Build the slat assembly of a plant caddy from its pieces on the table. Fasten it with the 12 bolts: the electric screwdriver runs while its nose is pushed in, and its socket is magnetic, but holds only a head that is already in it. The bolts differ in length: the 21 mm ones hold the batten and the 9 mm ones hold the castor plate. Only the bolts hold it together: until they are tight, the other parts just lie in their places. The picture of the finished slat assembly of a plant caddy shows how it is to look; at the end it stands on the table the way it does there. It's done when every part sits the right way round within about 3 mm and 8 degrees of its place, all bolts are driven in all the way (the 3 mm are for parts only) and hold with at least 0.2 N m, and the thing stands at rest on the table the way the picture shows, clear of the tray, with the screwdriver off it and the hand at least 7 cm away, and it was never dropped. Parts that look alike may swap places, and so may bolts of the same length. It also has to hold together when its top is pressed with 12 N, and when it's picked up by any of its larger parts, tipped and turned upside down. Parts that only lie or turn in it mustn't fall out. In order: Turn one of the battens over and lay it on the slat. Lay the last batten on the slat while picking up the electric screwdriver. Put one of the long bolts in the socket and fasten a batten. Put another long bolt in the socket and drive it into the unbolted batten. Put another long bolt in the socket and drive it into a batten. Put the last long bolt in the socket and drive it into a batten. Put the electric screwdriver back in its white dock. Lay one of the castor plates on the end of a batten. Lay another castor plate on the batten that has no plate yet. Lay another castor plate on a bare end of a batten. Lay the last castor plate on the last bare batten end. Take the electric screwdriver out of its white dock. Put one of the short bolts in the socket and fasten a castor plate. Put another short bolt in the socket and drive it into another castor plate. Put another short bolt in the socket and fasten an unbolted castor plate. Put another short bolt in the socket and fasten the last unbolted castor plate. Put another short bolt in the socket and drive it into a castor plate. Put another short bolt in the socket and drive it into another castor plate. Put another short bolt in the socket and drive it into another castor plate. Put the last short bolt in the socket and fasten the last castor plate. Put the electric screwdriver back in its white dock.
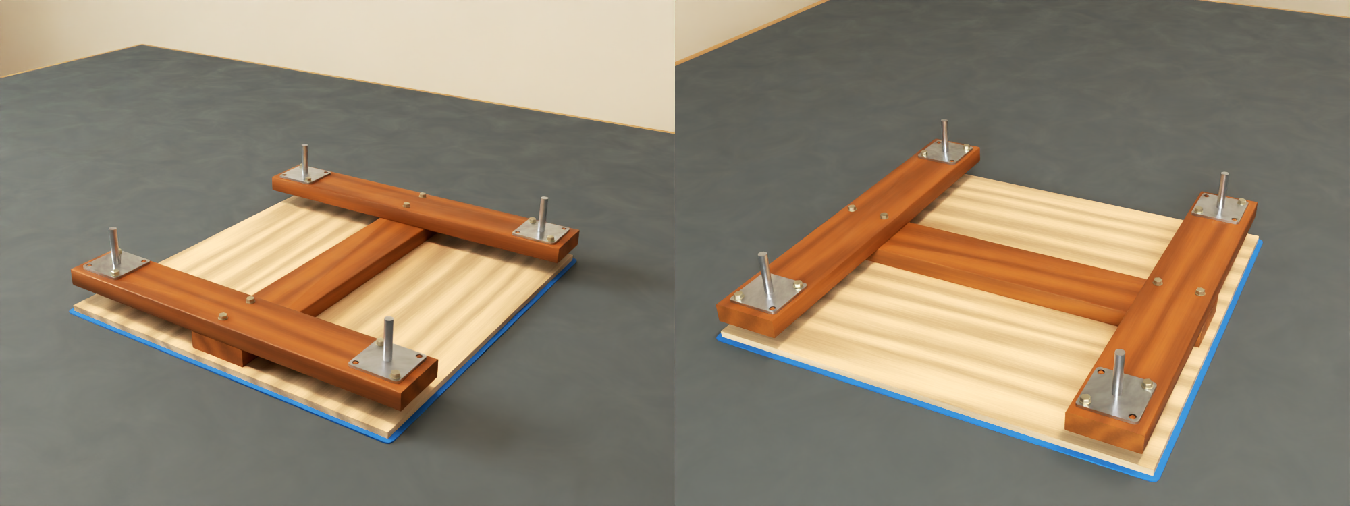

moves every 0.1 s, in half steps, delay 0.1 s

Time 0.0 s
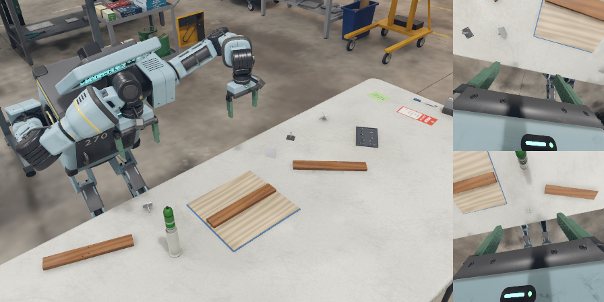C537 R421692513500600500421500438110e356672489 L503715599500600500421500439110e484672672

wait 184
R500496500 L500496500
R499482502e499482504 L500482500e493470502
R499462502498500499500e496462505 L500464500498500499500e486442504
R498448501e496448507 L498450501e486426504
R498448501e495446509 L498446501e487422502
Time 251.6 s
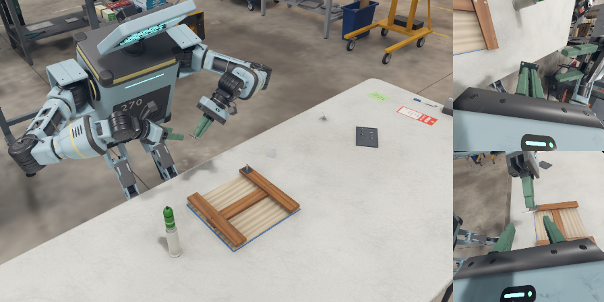C537 R445701544566555551568486428058e334691510 L460712553443570456427433487005e521701643

R470508476443454476500 L478574464495556440500
R468508475444454479500 L476572463499558443500
R468508474446452479500 L475570465502560446500e448474417
R470508474446450479500e491492501 L477570466505562449500
R472510477448448480500 L480568464510566453500
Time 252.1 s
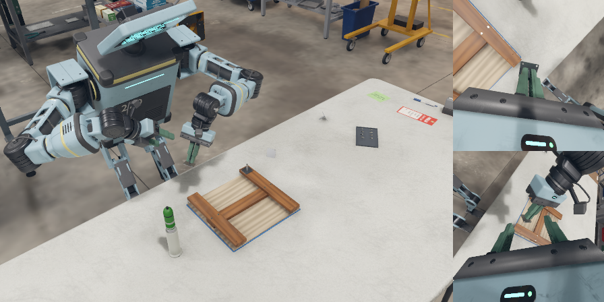C537 R436703537558567546580443482062e331691511 L453733543471593478409480536005e510696620

R470508476447446482500 L479568466515568457500
R468510474449444482500 L481574473514556467500
R470506474453442483500 L487578481511538478500
R470506476454440486500 L495576490507520490500
R472506477454440486504 L499562496
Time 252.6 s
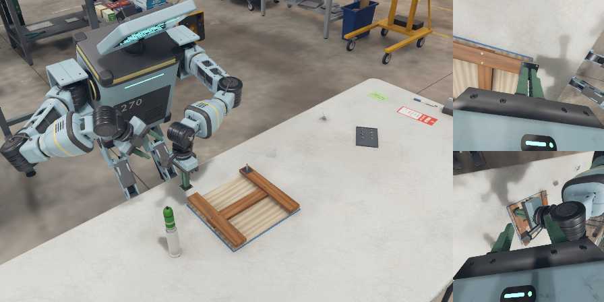C537 R427705530549578539559437550062e329690511 L448753535498600499438500578005e490696602

R470506474456440486500 L500540500
R468508474458438487500 L498518501498500499500
R468508475457436489500 L500502500
R470508476459434490500e494492500
R470506474463434493500 Le501494498
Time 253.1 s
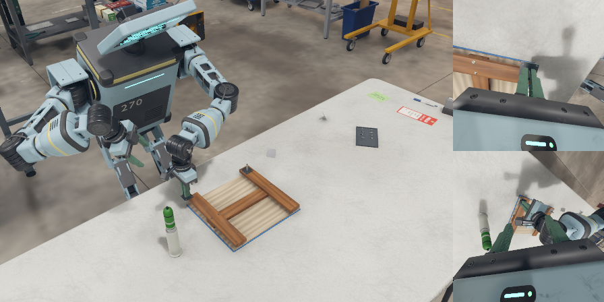C537 R419707523540587531508463593066e327690512 L448763535500600499440501580005e487701601

R468506474464434493500 L500500500
R468504475466432494500
R468508475468430496500
R470506474470428497500
R468508474471428499504
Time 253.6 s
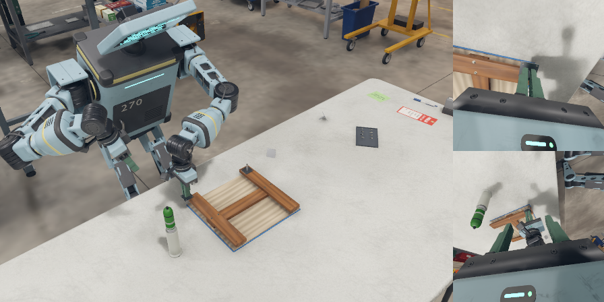C537 R410709515529593522447496584066e325689512 L448763535500600499440501580005e487700601

R468508474473428500500
R468506474473428500500
R468506475477428501500
R470504476478426504500e489484501
R470504474479426506500e487476502
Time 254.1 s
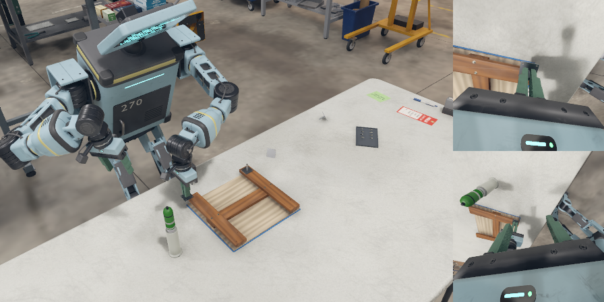C537 R402711508517598513405512530070e323689512 L448763535500600499440501580005e487700601

R470504474481426507500e486474504
R468504474483426507500
R468506475484428510500e489486503
R473506479489438509500e489478503
R480502483491450508500
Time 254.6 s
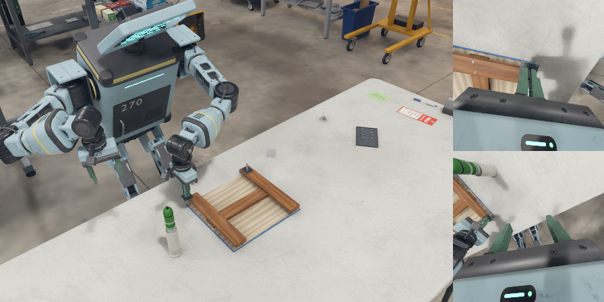C537 R393712501504600504408505460070e320683513 L448763535500600499440501580005e487700601

R488500490496468505500
hold
R500500500500498500500
R500500500
hold
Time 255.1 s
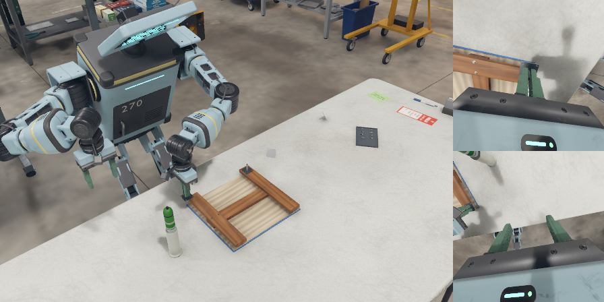C537 R391712498500600501421501438070e319681513 L448763535500600499440501580005e488700601

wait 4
L507502504
L526508516
L540518525e532502525
L535524521502502501500
L521522513
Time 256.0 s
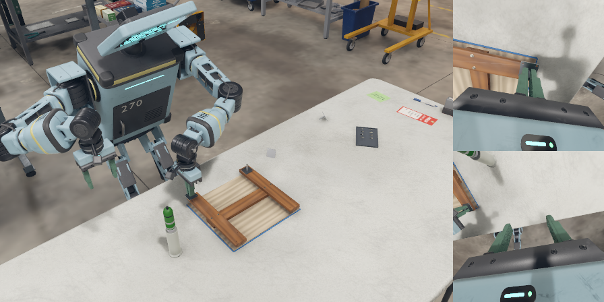C537 R391712498500600501421501438070e318681513 L453765538500600499440501580005e492701604

L508516507
hold
hold
hold
hold
L500504500
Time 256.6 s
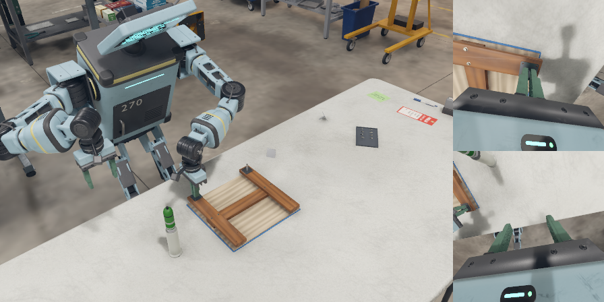C537 R391712498500600500421501438070e318681514 L456768540500600500441500581005e494702606

L502508501
L502510501
L502508501
L502506501501498498500
hold
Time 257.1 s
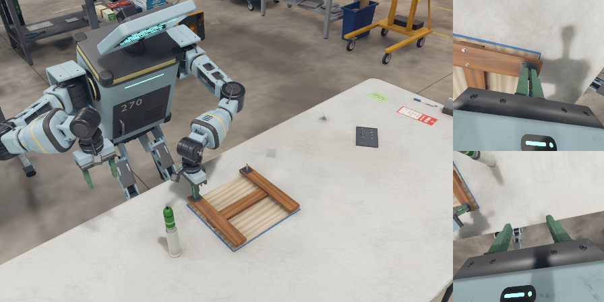C537 R390712498500600500421501438070e318681514 L456769540500600500441500581005e494703606

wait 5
L503506503
L505504506
hold
L505506506
hold
hold
hold
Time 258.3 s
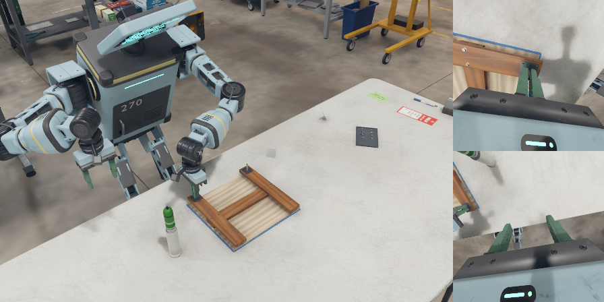C537 R390712498500600501421501438070e318681514 L456769540500600499440501580005e494703606

hold
Le493552515
L506506506500500500540
L506506506502500501540
L505506504502500499540
L498500499500500500534
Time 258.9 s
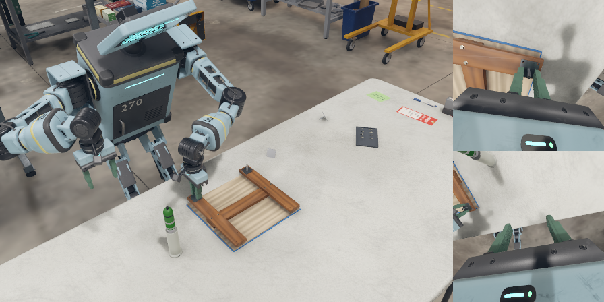C537 R391712498500600500421501438070e318681514 L457770540500600500440500580027e493710608

hold
hold
hold
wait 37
L500490500
L500468500
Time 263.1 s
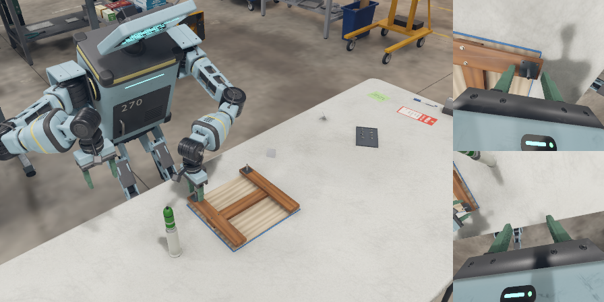C537 R391712498500600500421501438070e318681514 L456770540500600500440500580054e493710608

L502444501
L505426506
L511426518
L524440537500502500500
L537460555500506500500
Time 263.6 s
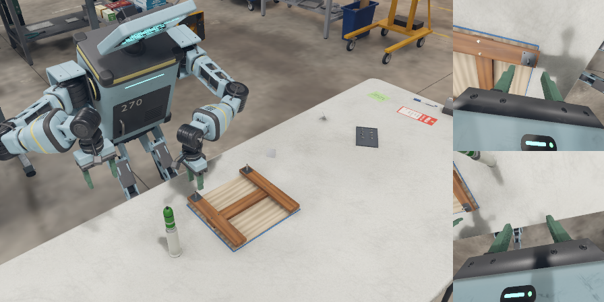C537 R391712498500600501421501438070e318681514 L458754542500600499440501580054e497703609

L552480570502508501500e561488559
L559492579502508501500
L560496583502506501500
L560496585502506501500
L561494581501508498500
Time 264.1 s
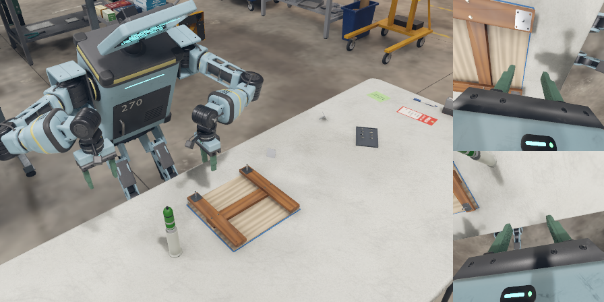C537 R391712498500600501421501438070e318681514 L471748561500600499445500584054e513701626

L561494581501508498500
L559496581502508501500
L559494581502506501500e533484596
L560492583502506501500
L560492583502508501500
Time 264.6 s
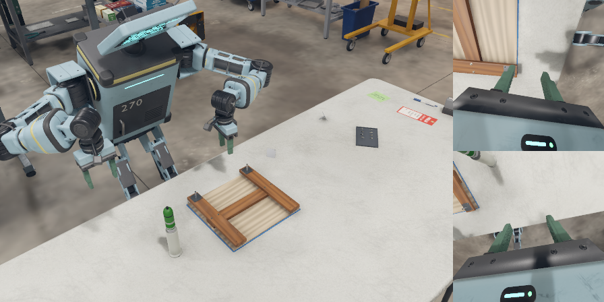C537 R391712498500600501421501438070e318681514 L487747584500600499451501587054e524699652

L560496583502508501500
L560496583500506500500
L560494583500506500500
L560494583500508500500
L560494583500508500500
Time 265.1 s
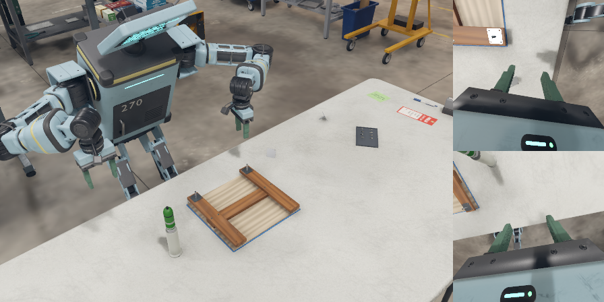C537 R391712498500600501421501438070e318681514 L504745607500600499457501590054e526694681

L562494584502506501500
L560494583502506501500
L558492583500508500500
L558492583501508498500
L560494583501506498500
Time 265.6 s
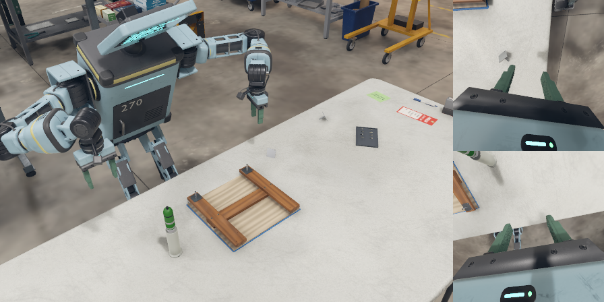C537 R391712498500600501421501438070e318681514 L520743631500600499464501593054e519687708

L560494583500506500500
L558494583502508501500
L558494583502508501500e462484549
L559494581500506500500
L559494581500506500500
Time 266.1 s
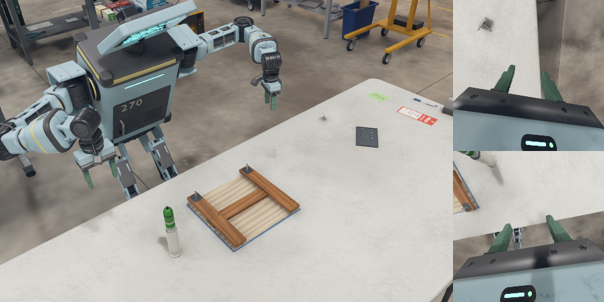C537 R391712498500600501421501438070e318681514 L536742654500600500471500596054e507680725

L552494575501506498500
L541496559501506498500
L528498538
L514498517
L503500503500500500500
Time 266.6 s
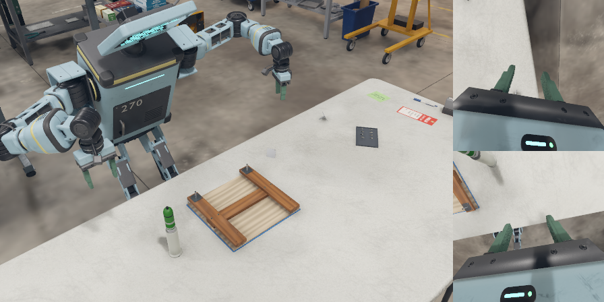C537 R391712498500600500421501438070e318681513 L548740671500600500475500597054e501676731

hold
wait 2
B501502500
B504507500
B507513500
B510518500
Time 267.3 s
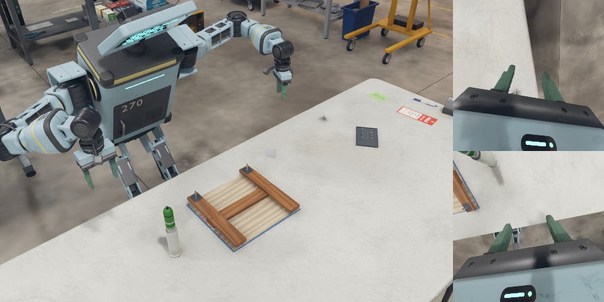C537 R391712498501600501421501438070e320681514 L550740672500600500476500597054e502676732

B513523500
B516527500
B518531500
B519533500
B519534500
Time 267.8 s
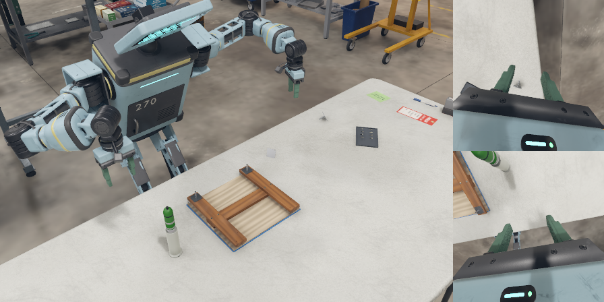C537 R407712501500600501421501438070e335681516 L565740674500600500476500597054e517676734

B519535500
B519535500
B519534500
L500500500 B518532500
B517528499
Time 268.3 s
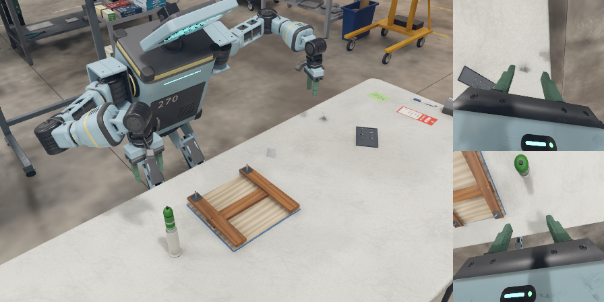C537 R429712504500600500421500438070e357681519 L587740678500600500476500597054e539676737

B514524499
B511520500
B508515501
B506510500
hold
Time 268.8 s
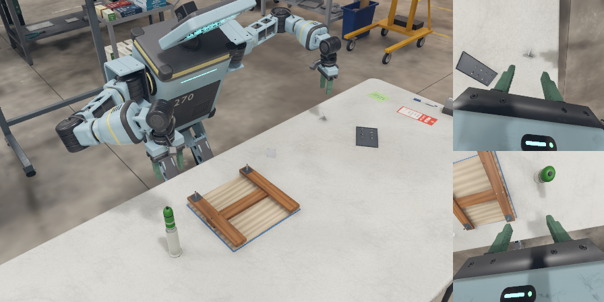C537 R443712506500600500421500438070e371681521 L602740680500600500476500597054e553676739

hold
hold
hold
hold
hold
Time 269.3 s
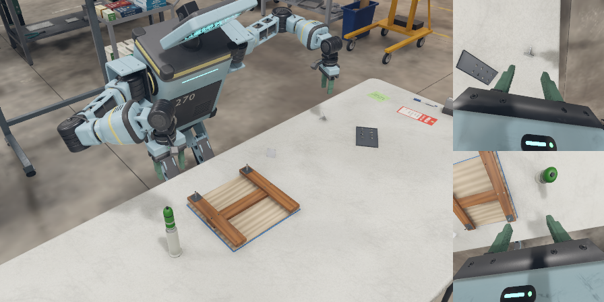C537 R444712506500600500421501438070e372681521 L602740680500600500476500597054e554676739

hold
hold
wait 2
L500500500500500500504
L500514500
L499538502500500500508
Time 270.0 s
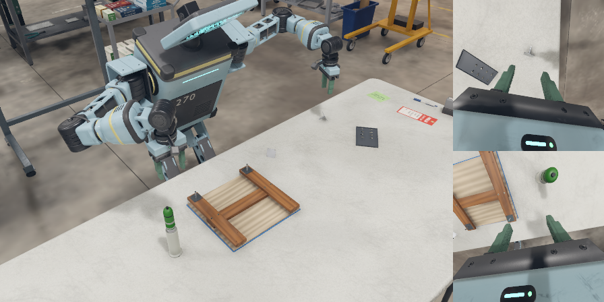C537 R444712506500600500421501438070e372681522 L603740680500600500476500597058e554676739

L501564502
L501582502500500500504
L501582502
L501568502
L499542502
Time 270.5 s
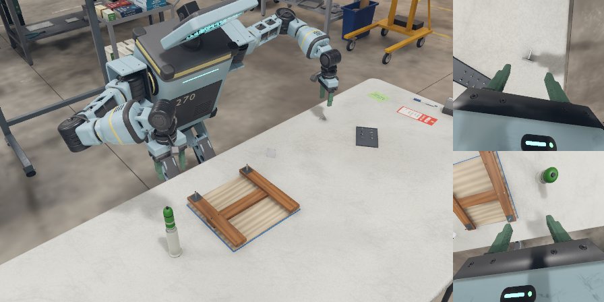C537 R444712506500600500421501438070e372681522 L603755680500600500476500597070e557678737

L498518501
hold
hold
hold
hold
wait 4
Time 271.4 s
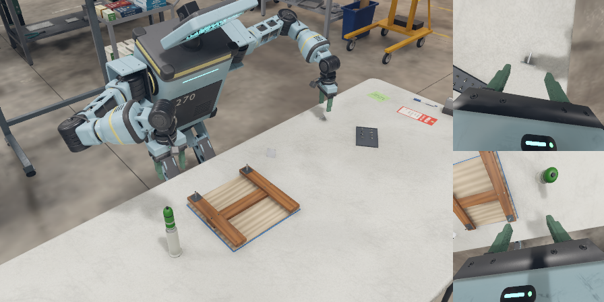C537 R444712506500600500421501438070e372681522 L603763680500600500476500597070e558678736

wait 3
L502508499500504500495
L506524500500510500500
L508542500500514500488
L506554502502514501500
L504556501500510500497
L502548501
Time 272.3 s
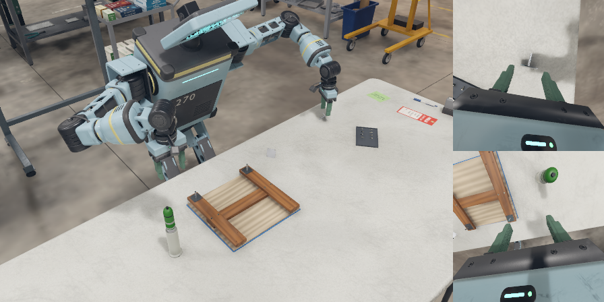C537 R444712506500600500421501438070e372681522 L604771680500600500485500599057e561680733

L502530501500502500500
L500514500
hold
hold
hold
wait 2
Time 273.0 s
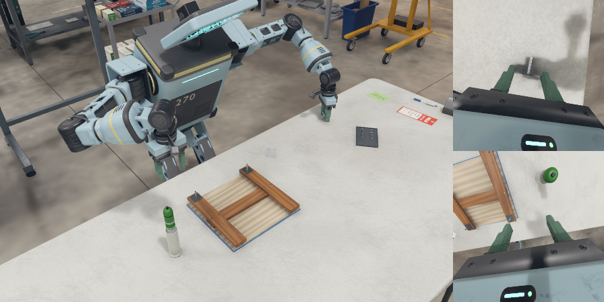C537 R444712506500600500421501438070e372681521 L605779681500600500487500599054e563683731

hold
L500500500500500500460
L500500500500500500460
L500500500500500500460
L500500500500500500463
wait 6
R506498506503500497503 L500492500
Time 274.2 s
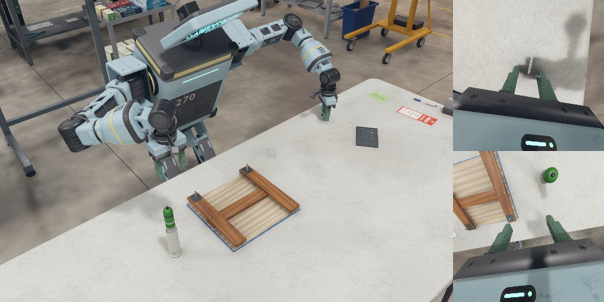C537 R444712506500600500421501438070e372681522 L605779681500600500487500599037e563683731

R521490519510500488500 L500472500
R538480533515500478491 L500448500
R555472546522500469500 L499424498e480486523
R568468557528500463493 L499410498
R575464561531500459500 L495408494
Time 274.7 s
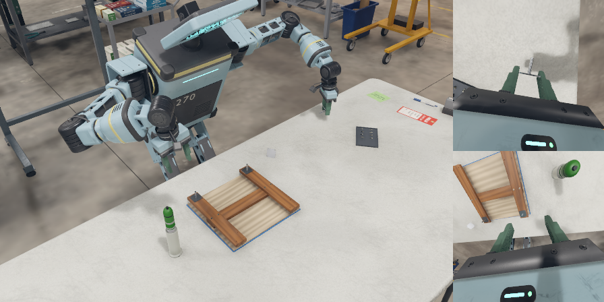C537 R452708513515598512423519440064e373682521 L605768680500600500487500599037e560680734

R577462563534500458496 L491416489
R577458563534500456500 L482424478499498504500
R575456563532500456496e505518497 L471436464496496507500
R575456563532500456500 L460448452493492510500
R573460562531500459497 L452460439489490515500
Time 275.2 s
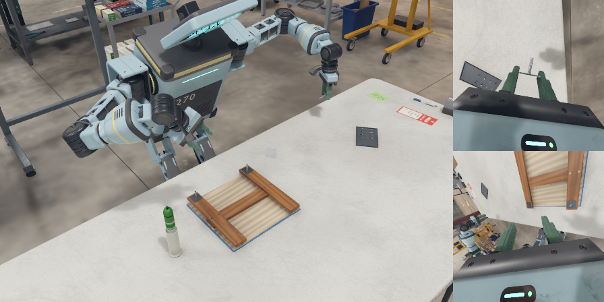C537 R473698531550577539439564453053e375686520 L601746675498600498485501599037e557678737

R572474558526500464500 L443468426488490517500
R569498555518500474500 L437478420488492517500
R564520551e537520495 L434480421488492517500
R557532545503500497500 L434478423490490518500
R544532534501500498500 L436478422490490518500
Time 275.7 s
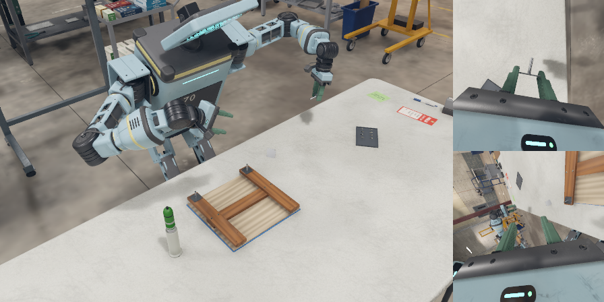C537 R491694546567552553459585468050e383694519 L585737656484598487476509597037e561680732

R530526520 L435480419490490518500
R514510509 L435478419488490517500
L435478419490492518500
L434478421490492518500
L435478419490492518500
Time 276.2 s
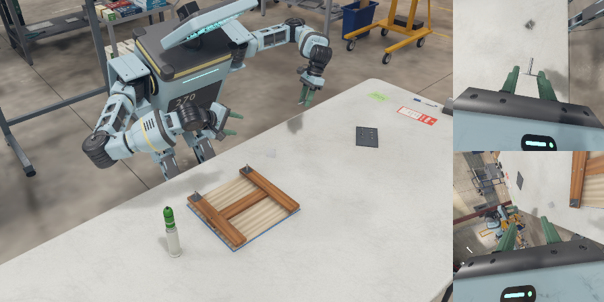C537 R498699552568551553460586468050e388696519 L567731634470592477465512593037e569684722

L436478422490490520500e527510448
Re498496499 L434478421492490520500
L436476424492492519500
L434476421492492519500
L434478421492492519500
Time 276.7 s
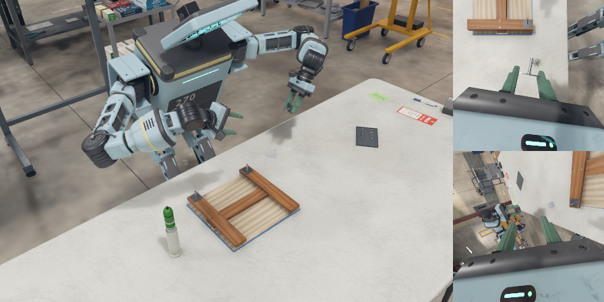C537 R498699552568552553460586468050e388695519 L549725612456584466456512589037e577687706

L435476419492492520500
L438476422492492520500
L438476422492492520500
L439476420492492519500
L437476420494494519500
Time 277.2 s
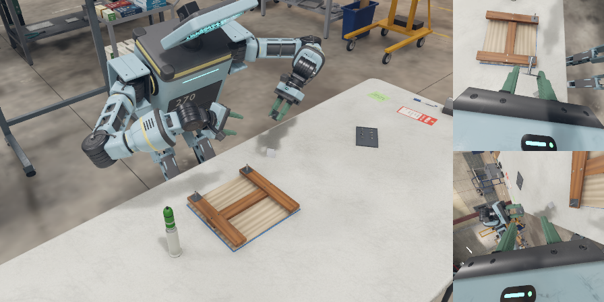C537 R498699552568552553460586468050e388695519 L532718590445572457447509584037e581692687

L434476421494494521500
L436478422492494520500
L439478425492494519500e489510428
L446478431495494517500
L458482445495494515500
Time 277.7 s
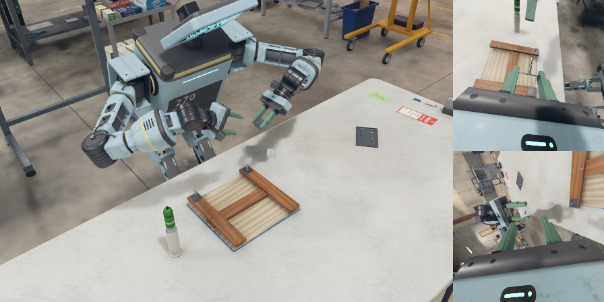C537 R498699552568552553460586468050e388695519 L514712568435558450441504581037e579696664

L471488464496496511500
L486494483
hold
hold
hold
hold
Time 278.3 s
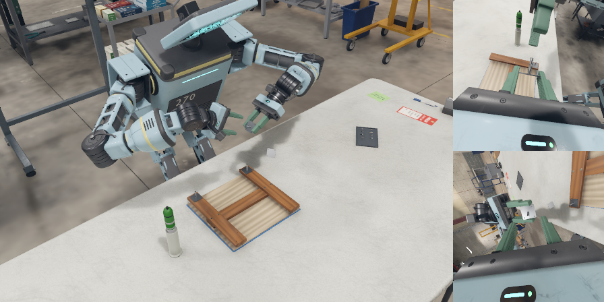C537 R498699552568552553460586468050e388695519 L507709559432551447439501579037e577698656

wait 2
R501502502500500500485
R510508507
R521514515501500498481
R531522522
R535526528500502500497
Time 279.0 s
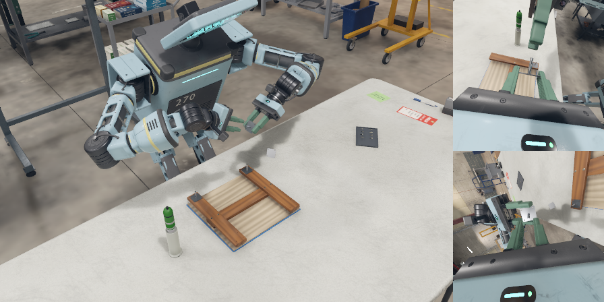C537 R501701554568551553460586468021e390696519 L507709559432551447439501579037e577698656

R532522525
R524516518
R512510510
hold
hold
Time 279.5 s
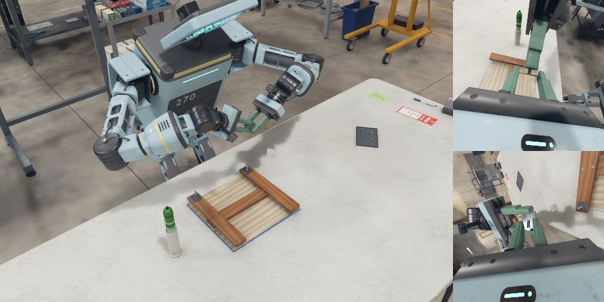C537 R508706559568551552460586469018e397699518 L508709559432551447439501579037e577698656

hold
R500500500500500500482
hold
hold
hold
hold
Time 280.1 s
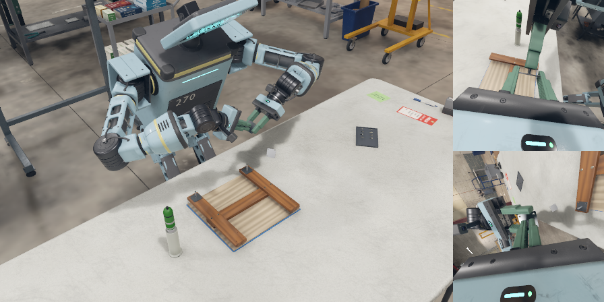C537 R508706559568551552460586469005e396699518 L508709559432551447439501579037e577698656

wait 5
L500500500500500500521
hold
hold
hold
hold
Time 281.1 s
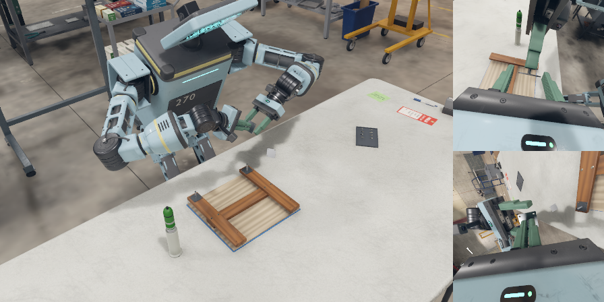C537 R508706559568551552460586469005e396699518 L508709559432551447439501579058e577698656

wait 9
R495496494 L505496504
R480486483 L520484517
R468484469498500501500 L535474528
R460498448493498508500 L551466539
R460516427488498517500 L561468546508496500504e515476555
R466532414484500524500e486476498 L568484550527486500500
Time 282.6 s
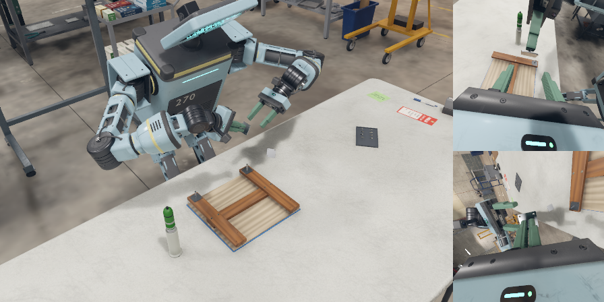C537 R501704552567554551458584466005e391697519 L515704565432551447439501579058e579696663

R467544408481502528500 L570500551546476500503
R466544408479500527500 L571508549555468498500
R464546407479500527500 L573516550556462496500
R464544405479500527500 L573518550554458494500
R466546406479500529500 L572516551550456492503e501464525
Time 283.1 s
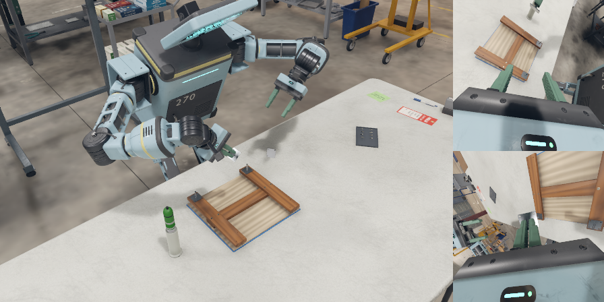C537 R492715527551576540440565453005e390692518 L534704579445571456422474556061e581686675

R468546406479502529500 L574516552549454490500
R466544406479502527500 L576516553548454487500
R464542407479500527500e524482497 L574516552544452486500
R464542405479500527500 L576514553541448483503
R466542406477500526500 L575512555537448482500e497478518
